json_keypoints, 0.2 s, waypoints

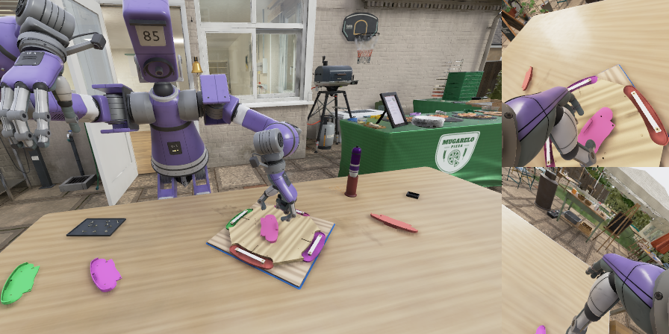R 584 -125 386, 0 0 -100, 100 0 0, 96, tips 15 -12 123, 21 106 124, 4 106 125, -13 107 122. L 478 307 79, -21 -34 -92, -53 -75 40, 33, tips 15 -14 114, 15 -80 115, 6 -44 73, -10 -40 65. Base. Camera 1048 123 464, -91 19 -36, 22 98 -3
{"right": {"points": [583.5, -124.4, 505.9, 526.0, -124.7, 385.6, 642.0, -124.8, 386.1], "thumb": [14.9, -12.0, 123.1], "index": [21.1, 105.6, 124.2], "middle": [3.9, 106.2, 125.3], "ring": [-12.6, 106.7, 121.6]}, "left": {"points": [503.4, 346.8, 189.3, 464.1, 286.5, 89.6, 492.2, 326.5, 68.6], "thumb": [14.9, -13.8, 114.3], "index": [15.2, -80.2, 115.0], "middle": [6.1, -43.5, 73.2], "ring": [-10.2, -40.2, 65.3]}, "base": [0.0, 0.0, 0.000]}

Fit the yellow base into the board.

{"right": {"points": [583.4, -124.3, 505.9, 525.9, -124.6, 385.7, 641.9, -124.8, 386.1]}, "left": {"points": [507.2, 335.8, 189.6, 456.5, 287.8, 87.9, 497.1, 322.1, 67.4], "thumb": [14.8, -11.1, 113.5], "index": [15.1, -82.9, 114.2], "middle": [5.7, -43.6, 74.0], "ring": [-10.2, -40.3, 66.5]}, "base": [0.0, 0.3, 0.000]}
